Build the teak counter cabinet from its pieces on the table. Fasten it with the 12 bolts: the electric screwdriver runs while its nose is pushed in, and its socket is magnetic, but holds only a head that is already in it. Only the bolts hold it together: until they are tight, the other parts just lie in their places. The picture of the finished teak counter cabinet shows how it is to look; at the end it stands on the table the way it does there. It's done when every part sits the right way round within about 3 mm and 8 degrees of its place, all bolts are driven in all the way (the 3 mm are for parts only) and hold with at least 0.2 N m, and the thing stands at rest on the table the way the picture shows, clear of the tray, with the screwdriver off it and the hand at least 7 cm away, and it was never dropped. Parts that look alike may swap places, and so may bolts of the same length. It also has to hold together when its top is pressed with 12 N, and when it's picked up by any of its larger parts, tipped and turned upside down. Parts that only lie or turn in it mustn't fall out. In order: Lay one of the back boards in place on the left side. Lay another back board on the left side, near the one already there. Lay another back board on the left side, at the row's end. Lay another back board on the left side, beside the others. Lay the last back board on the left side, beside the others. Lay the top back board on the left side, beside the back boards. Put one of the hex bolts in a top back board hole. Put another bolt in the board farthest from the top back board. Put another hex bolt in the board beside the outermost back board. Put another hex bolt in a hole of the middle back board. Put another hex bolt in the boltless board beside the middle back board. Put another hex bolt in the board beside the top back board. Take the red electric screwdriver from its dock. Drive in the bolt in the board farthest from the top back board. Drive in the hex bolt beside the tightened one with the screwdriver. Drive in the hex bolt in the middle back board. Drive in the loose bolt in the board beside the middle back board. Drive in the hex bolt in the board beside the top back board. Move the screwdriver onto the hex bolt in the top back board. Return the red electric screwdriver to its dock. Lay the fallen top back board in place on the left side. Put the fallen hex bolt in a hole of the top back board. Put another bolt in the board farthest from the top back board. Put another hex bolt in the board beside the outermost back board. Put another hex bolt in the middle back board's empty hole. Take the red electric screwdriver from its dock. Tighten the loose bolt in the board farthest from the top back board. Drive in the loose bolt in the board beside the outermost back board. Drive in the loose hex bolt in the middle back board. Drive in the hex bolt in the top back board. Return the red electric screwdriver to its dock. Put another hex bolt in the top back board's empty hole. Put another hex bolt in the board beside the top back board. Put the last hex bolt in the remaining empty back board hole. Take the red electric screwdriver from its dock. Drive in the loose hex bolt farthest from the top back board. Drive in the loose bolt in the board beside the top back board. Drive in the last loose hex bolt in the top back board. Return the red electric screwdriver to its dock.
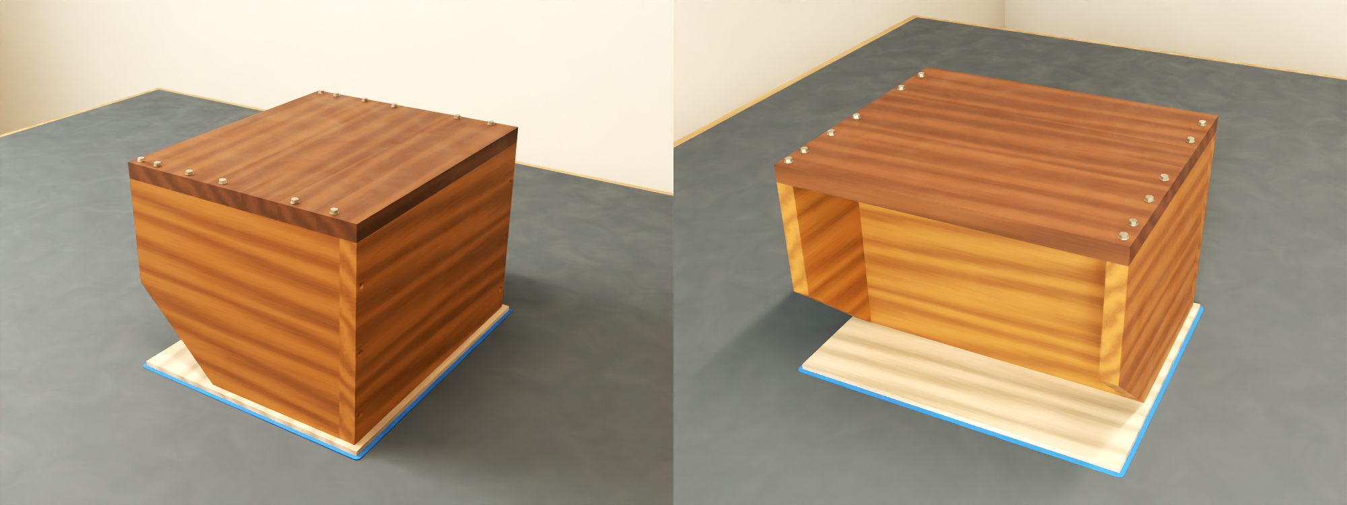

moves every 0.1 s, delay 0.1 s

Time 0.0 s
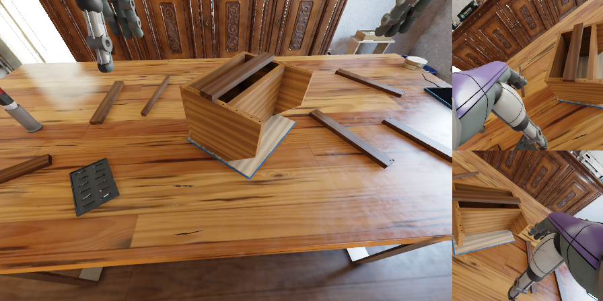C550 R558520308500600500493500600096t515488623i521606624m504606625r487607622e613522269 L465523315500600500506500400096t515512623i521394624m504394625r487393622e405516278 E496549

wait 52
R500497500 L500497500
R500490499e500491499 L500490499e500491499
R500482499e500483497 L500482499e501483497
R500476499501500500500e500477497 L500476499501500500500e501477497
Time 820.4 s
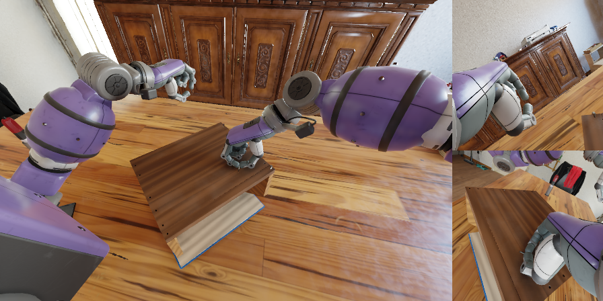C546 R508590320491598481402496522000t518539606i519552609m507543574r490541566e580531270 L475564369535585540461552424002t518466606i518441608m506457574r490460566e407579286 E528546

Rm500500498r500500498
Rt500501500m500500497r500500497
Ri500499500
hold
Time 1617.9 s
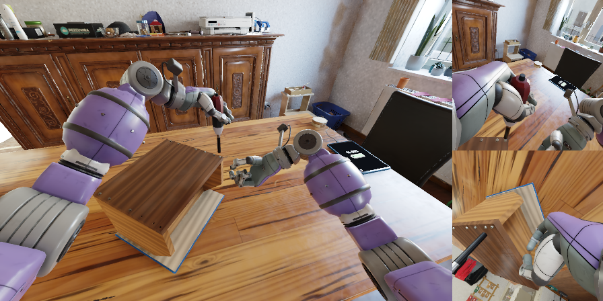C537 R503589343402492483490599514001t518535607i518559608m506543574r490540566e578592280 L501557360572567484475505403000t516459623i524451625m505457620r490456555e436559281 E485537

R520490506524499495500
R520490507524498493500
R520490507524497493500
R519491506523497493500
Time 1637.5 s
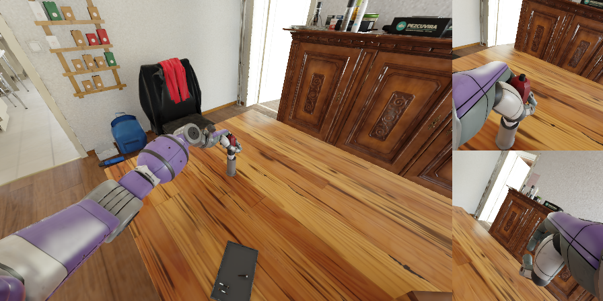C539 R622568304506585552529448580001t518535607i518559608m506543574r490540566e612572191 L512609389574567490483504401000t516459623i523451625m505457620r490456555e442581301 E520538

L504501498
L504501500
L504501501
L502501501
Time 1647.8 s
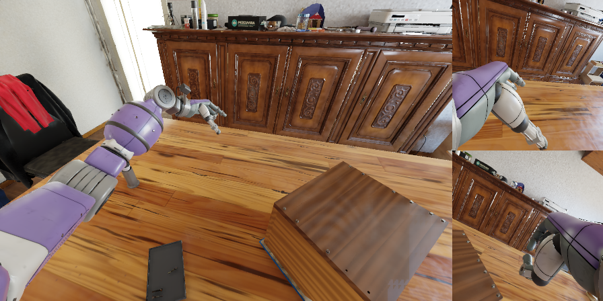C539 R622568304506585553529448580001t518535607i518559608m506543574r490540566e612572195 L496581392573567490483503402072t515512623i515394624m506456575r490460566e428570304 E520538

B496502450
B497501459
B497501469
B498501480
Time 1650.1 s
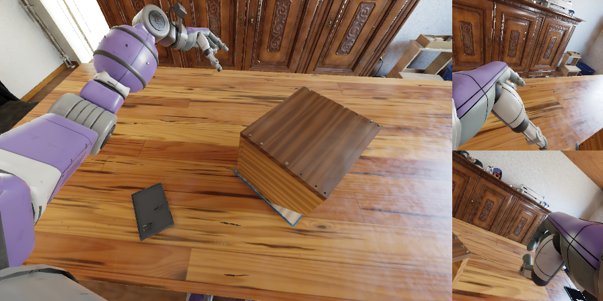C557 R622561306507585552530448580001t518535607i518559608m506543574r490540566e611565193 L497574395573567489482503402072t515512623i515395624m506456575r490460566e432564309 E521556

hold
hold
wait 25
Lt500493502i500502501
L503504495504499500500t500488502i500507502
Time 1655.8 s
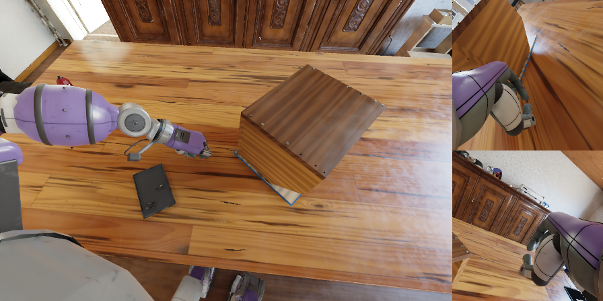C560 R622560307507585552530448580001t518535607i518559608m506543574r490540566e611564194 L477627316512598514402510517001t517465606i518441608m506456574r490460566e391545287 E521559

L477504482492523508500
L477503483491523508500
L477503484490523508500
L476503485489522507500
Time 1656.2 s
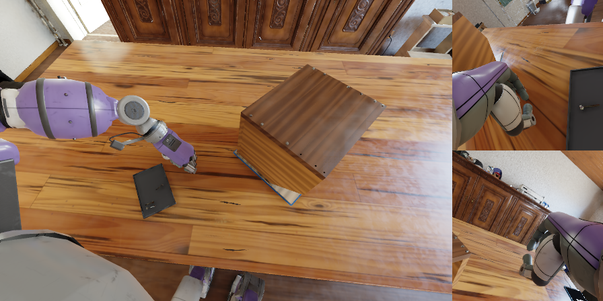C560 R622560307507585552530448580001t518535607i518559608m506543574r490540566e611564194 L467629307503600500413502550001t517465606i518441608m506456574r490460566e392545288 E521559

L476503485489521507500
L481503488491518506500
L487502492494513505500
L492501495496508503500
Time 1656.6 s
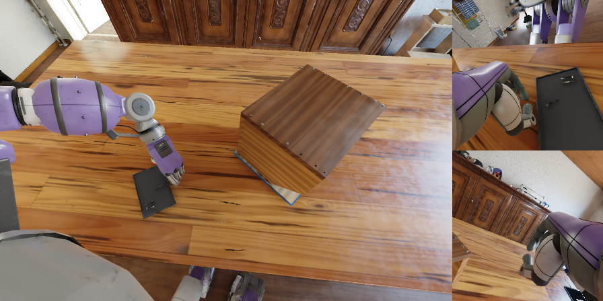C560 R622560307507585552530448580001t518535607i518559608m506543574r490540566e611564194 L457630299491599486432504573001t517465606i518441608m506456574r490460566e395548291 E521559

hold
L500500500
L501500500500500501500
hold
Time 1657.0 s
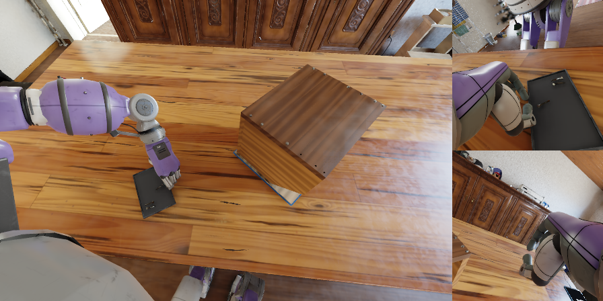C560 R622560307507585552530448580001t518535607i518559608m506543574r490540566e611564194 L454630298488598484438505578001t517465606i518441608m506456574r490460566e396549292 E521559

hold
hold
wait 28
L498502499500499500500
L495504497500498500500
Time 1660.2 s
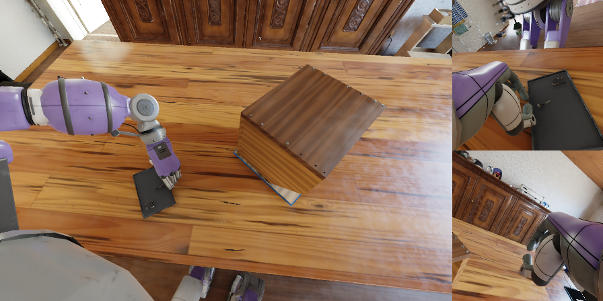C560 R622560307507585552530448580001t518535607i518559608m506543574r490540566e611564194 L454631298487598484437505578001t517465606i518441608m506456574r490460566e396549292 E521559

L492506494500497500500
L490509491500496500500
L491509493500497500500
L495507496500498500500
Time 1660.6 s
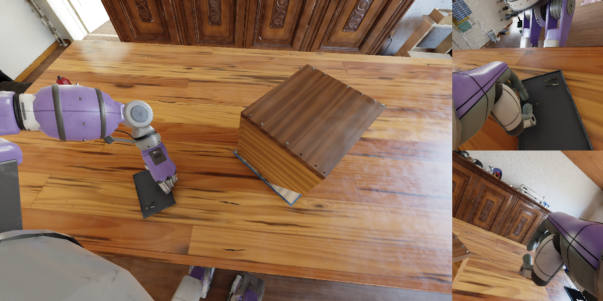C560 R622560307507585552530448580001t518535607i518559608m506543574r490540566e611564194 L451634295488598483434505575001t517465606i518441608m506456574r490460566e394548290 E521559

L498507498
L499506499
L500504500
L500503500
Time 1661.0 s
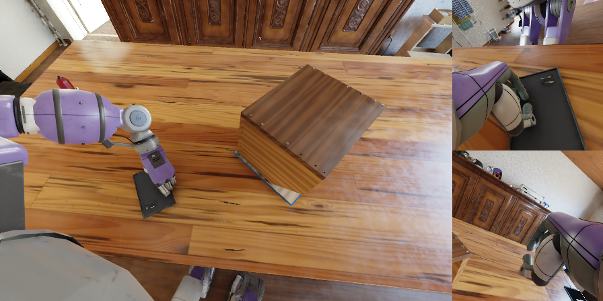C560 R622560307507585552530448580001t518535607i518559608m506543574r490540566e611564194 L450636295488598483433504574001t518465606i518441608m506456574r490460566e394549289 E521559

L500503499
hold
Lt500501502
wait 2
Lt500500502i500502500
Lt500497501i501505500
L500503499
Lt500497501i501505500
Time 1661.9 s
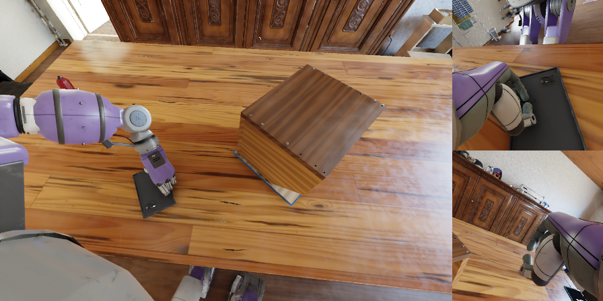C560 R622560307507585552530448580001t518535607i518559608m506543574r490540566e611564194 L450636295488598483433504574000t518463605i519444608m506456574r490460566e394549289 E521559

Li500504500
hold
Lt500503501i499500500
Lt499501500i500502499m500500499r500500499
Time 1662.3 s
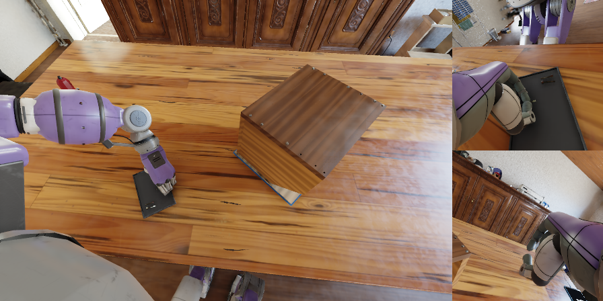C560 R622560307507585552530448580001t518535607i518559608m506543574r490540566e611564194 L450636295488598483433504574000t518461606i519448608m506456574r490460566e394549289 E521559

Lt500501500m500500497r500500497
L500501500t500499500
L500499500t500500501m500500497r500500497
L500495500r500499498
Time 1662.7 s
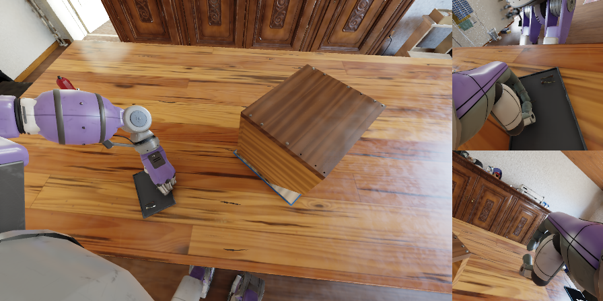C560 R622560307507585552530448580001t518535607i518559608m506543574r490540566e611564194 L450636294488598483433505574000t518462605i519449607m506456571r490460563e394549289 E521559

L500490500t500499500m500500498
L500485500m500500499
L500482500
L500482500m500500501
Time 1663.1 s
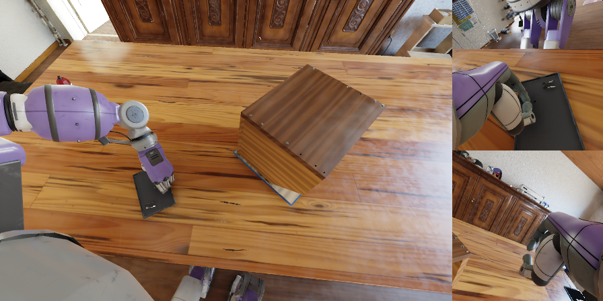C560 R622560307507585552530448580001t518535607i518559608m506543574r490540566e611564194 L450631294488598483433504574000t518462606i519449607m506456569r490459561e392547288 E521559

L500486500i500501500r500501501
L500491500
hold
hold
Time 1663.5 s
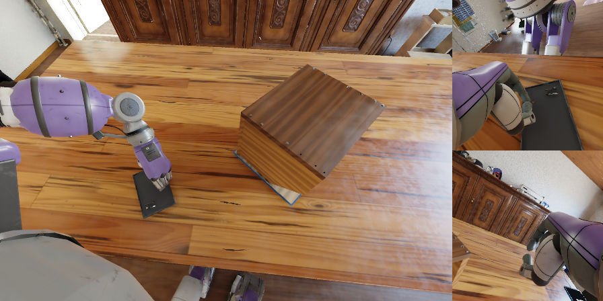C560 R622560307507585552530448580001t518535607i518559608m506543574r490540566e611564194 L450626294488598483433504574000t518462606i519449608m507456570r490460562e391544287 E521559

hold
hold
hold
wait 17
L501499500500500499500
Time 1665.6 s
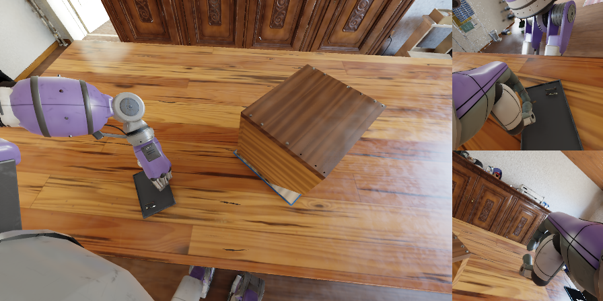C560 R622560307507585552530448580001t518535607i518559608m506543574r490540566e611564194 L450626294488598483433505574000t518462606i519449608m507456570r490460562e391544287 E521559

L503499500501501498500
L505498500501501497500
L508496499501502496500
L511494498502503495500e500496502
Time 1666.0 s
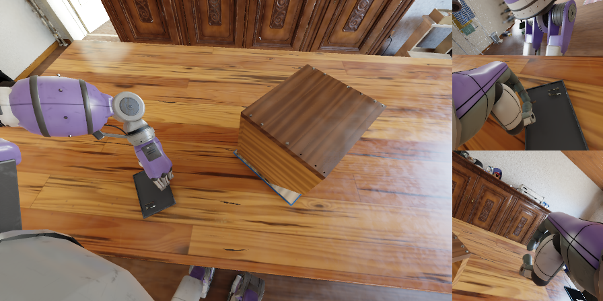C560 R622560307507585552530448580001t518535607i518559608m506543574r490540566e611564194 L452625294491598484434506575000t518462606i519449608m507456570r490460562e391544287 E521559

L515492498503503492500
L519489497504504490500
L522488496504505489500
L525487497504505487500
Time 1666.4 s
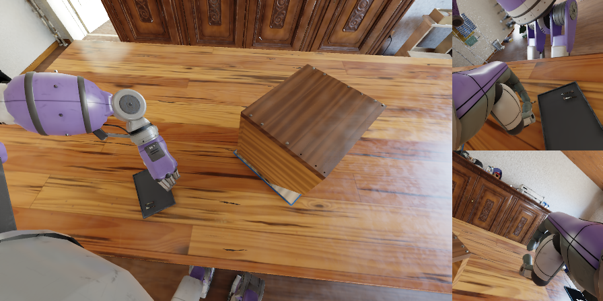C560 R622560307507585552530448580001t518535607i518559608m506543574r490540566e611564194 L460621293503599489440510579000t518462606i519449608m507456570r490460562e391542287 E521559

L526487497504505487500
L527486497505506486500
L527485497505506486500
L529485497505505486500
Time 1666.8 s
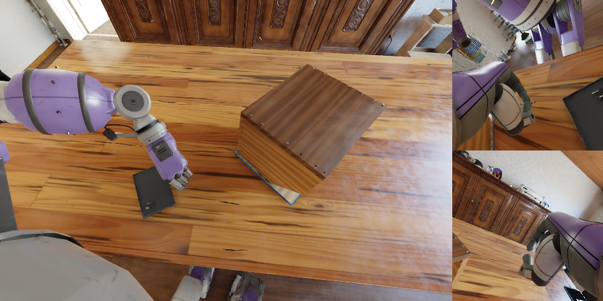C560 R622560307507585552530448580001t518535607i518559608m506543574r490540566e611564194 L472615292522597495449516585000t518462606i519449608m507456570r490460562e391543288 E521559

L530485497505505485500
L529485496505505486500
L527486496504504487500
L527486497504503487500
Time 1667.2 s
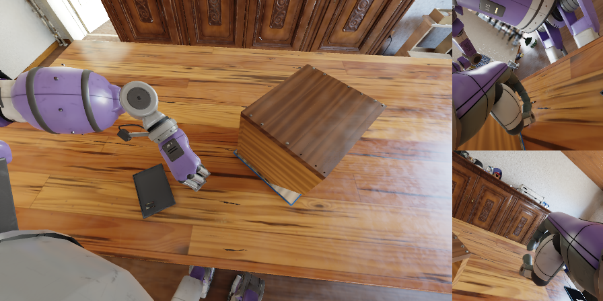C560 R622560307507585552530448580001t518535607i518559608m506543574r490540566e611564194 L485608291542591500459518590000t518462606i519449608m507456570r490460562e393545290 E521559

L528485497505503486500e507503506
L529484496505504486500
L529484496505503487500
R499501500 L529484496505502487500
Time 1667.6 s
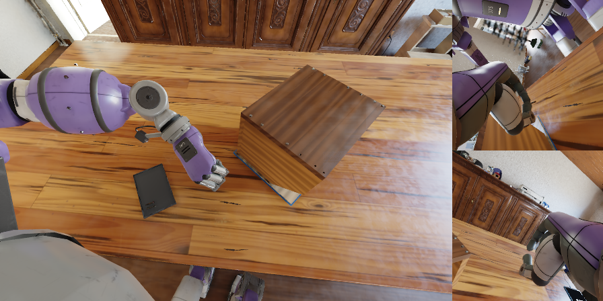C560 R622560307507585552530448580001t518535607i518559608m506543574r490540566e611564194 L499601290559581504468519593000t518462606i519449608m507456570r490460562e396547293 E521559

R497501499500499501500 L527485497505502488500
R493502498499497502500 L526485497504502488500
R489503498498495502500 L528484497505502488500
R485504497497493503500 L529484497505501488500e514508510
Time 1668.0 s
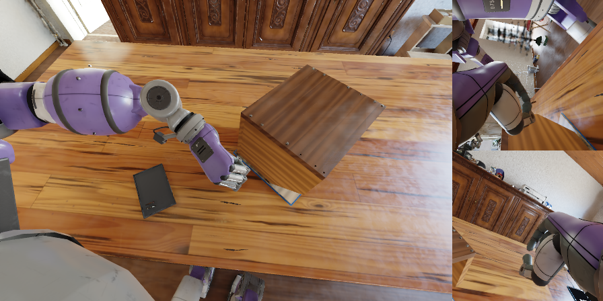C560 R620561306504586552529450581001t518535607i518559608m506543574r490540566e611564194 L511594288573568507474518595000t518462606i519449608m507456570r490460562e401552296 E521559

R481506496496492504500 L528485497505501488500
R477508495496490505500 L526485498505501490500
R473509494496489506500 L525484498505501490500
R470509494495488507500 L524485498505500491500
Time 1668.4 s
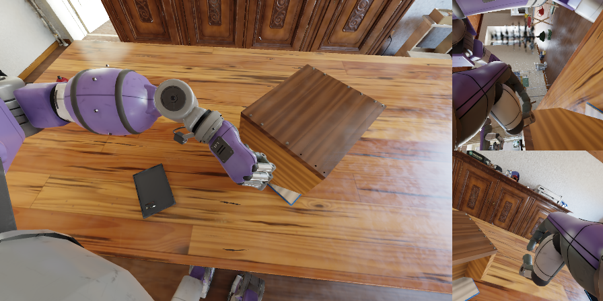C560 R611564304492588547520456587001t518535607i518559608m506543574r490540566e612561192 L524586287583555510479514597000t518462606i519449608m507456570r490460562e407555300 E521559

R466511493494486508500 L524485497505500491500
R465512493494485508500 L524485497505500491500
R464512493494484508500 L524484497505499491500
R466511494494485508500 L522485498505499492500e516501509
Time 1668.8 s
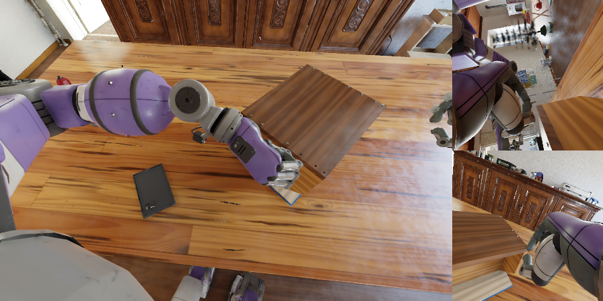C560 R595569301473590535506465594001t518535607i518559608m506543574r490540566e612560191 L535579286590542514480510598000t518462606i519449608m507456570r490460562e414559303 E521559

R468510494494486508500 L521486498505499493500
R469510494494486508500 L520488498504499494500
R468511494494486508500 L520488497504499494500
R471510495495488506500 L517489498504499495500
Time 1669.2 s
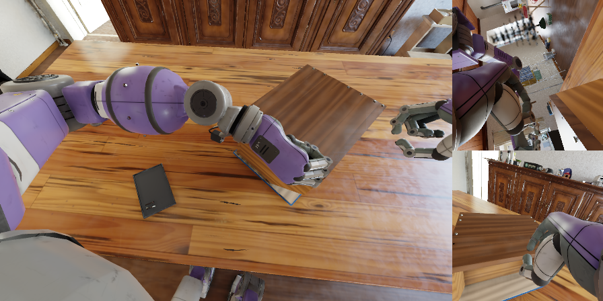C560 R580574297457588519488474596001t518535607i518559608m506543574r490540566e613561195 L544573285593532518480505598000t518462606i519449608m507456570r490460562e422560307 E521559

R474508496496490506500 L514490499504499495500
R479506497497492505500 L511492499503499496500
R484506497497493504500 L509494498502499497500
R489504498498495503500 L507495499
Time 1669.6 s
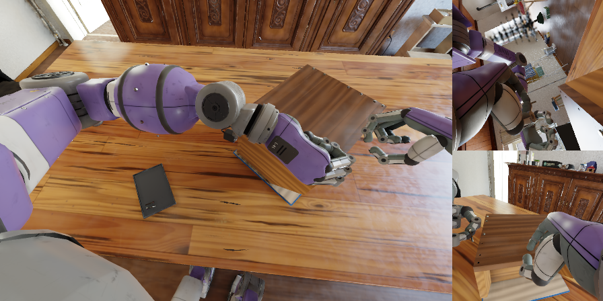C560 R569577295448585507477478595001t518535607i518559608m506543574r490540566e612565199 L550568285595525520479501598000t518462606i519449608m507456570r490460562e428560309 E521559

R493503499499497502500 L505497500501500499500
R496502499 L502499500501500499500
R498501499500499500500
L500500500
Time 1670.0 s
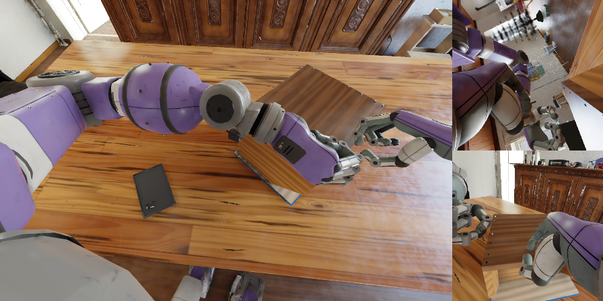C560 R566578294446584504473479594001t518535607i518559608m506543574r490540566e611567201 L552567285595523521478501598000t518462606i519449608m507456570r490460562e430560310 E521559

hold
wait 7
E496500
E478500
E453500
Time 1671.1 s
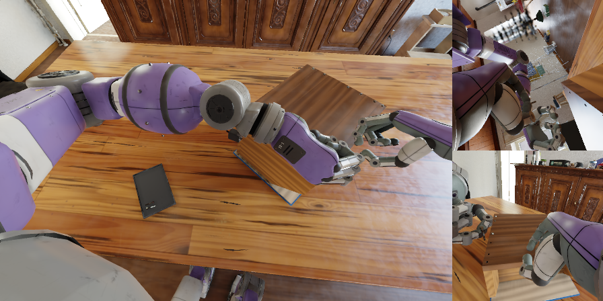C560 R566578295446584503473479594001t518535607i518559608m506543574r490540566e611567201 L552567285595523521478500598000t518462606i519449608m507456570r490460562e430560310 E521559

E435500
E438500
hold
hold
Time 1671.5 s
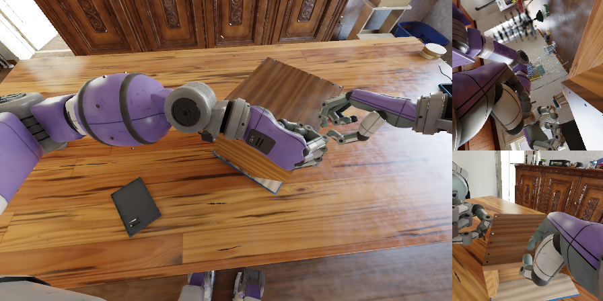C560 R550578308447584491452479585001t518535607i518559608m506543574r490540566e615567227 L539567295588523542457500590000t518462606i519449608m507456570r490460562e414560292 E508559

hold
hold
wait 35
L500501500
L500503500m500500501
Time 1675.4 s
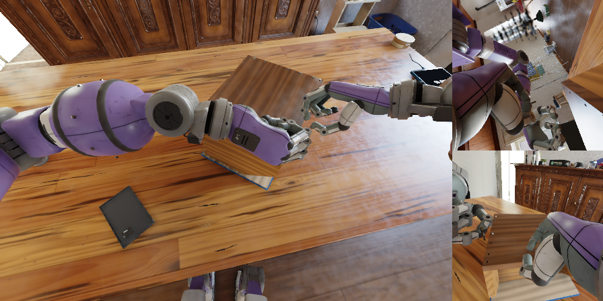C560 R545578311447584488447479582001t518535607i518559608m506543574r490540566e615567235 L534567297585523548451500587000t518462606i519449608m507456570r490460562e410560286 E504559

L500505500r500500501
L499508499
L499511499e499503498
L499514500
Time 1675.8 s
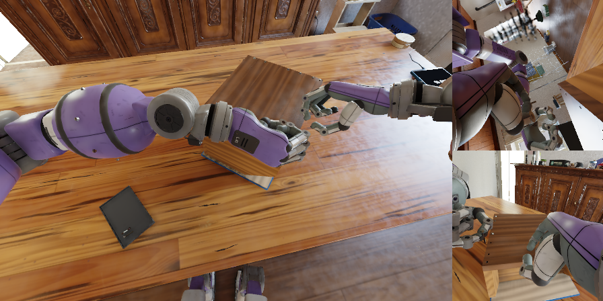C560 R545578311447584488447479582001t518535607i518559608m506543574r490540566e615567234 L534569297585523548451500587000t518462606i519449608m507457571r490460563e410562285 E504559

L500514500
L500514499
L499513499m500500501
L499510499
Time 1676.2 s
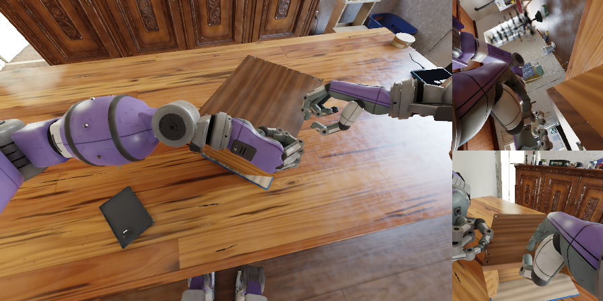C560 R545578311447584488447479582001t518535607i518559608m506543574r490540566e615566235 L534575297585523548451501587000t518462606i519449608m507457571r490460563e410565283 E504559

L500508500
L500505500
L500503500
hold
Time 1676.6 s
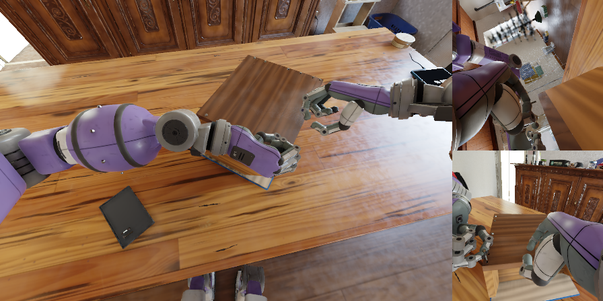C560 R545578311447584488447479582001t518535607i518559608m506543574r490540566e615566234 L534579297585523548451500587000t518462606i519449608m507457571r490460563e410567282 E504559

hold
hold
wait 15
L500501501
L500502500
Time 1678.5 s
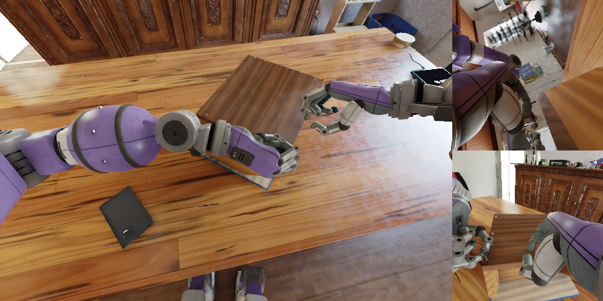C560 R545578311447584488447479582001t518535607i518559608m506543574r490540566e615566234 L534579297585523548451500587000t518462606i519449608m507457571r490460563e410567282 E504559

L500502500
hold
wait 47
L500501500
L499503500
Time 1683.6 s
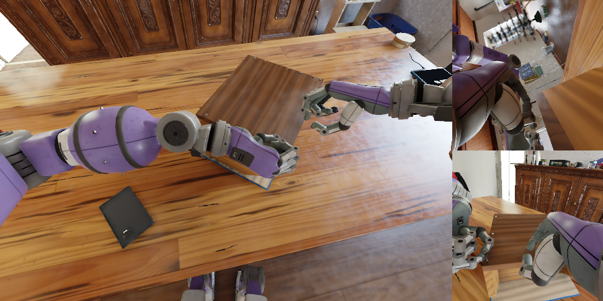C560 R545578311447584488447479582001t518535607i518559608m506543574r490540566e615566234 L534580297585523548451500587000t518462606i519449608m507457571r490460563e410568281 E504559

L499504500
hold
hold
hold
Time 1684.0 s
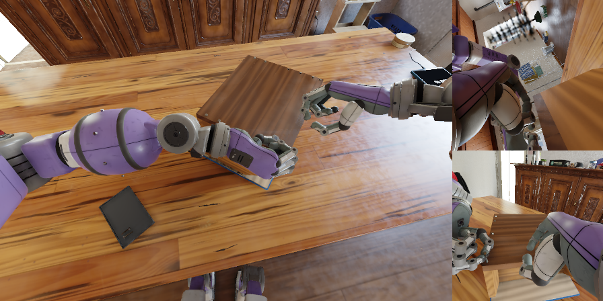C560 R545578311447584488447479582001t518535607i518559608m506543574r490540566e615566234 L534581297585523548451501587000t518462606i519449608m507457571r490460563e410568280 E504559

hold
hold
hold
hold
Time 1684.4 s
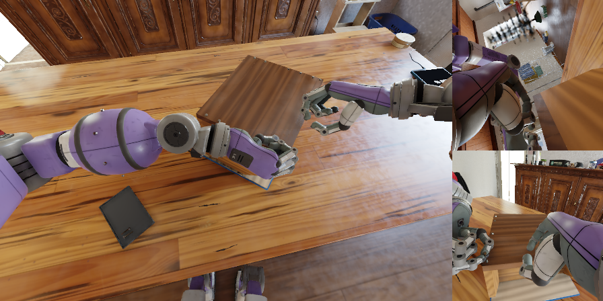C560 R545578311447584488447479582001t518535607i518559608m506543574r490540566e615566234 L534581297585523548451501587000t518462606i519449608m507457571r490460563e410568280 E504559

hold
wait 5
L500501500
L500502500t500501500i500499500
hold
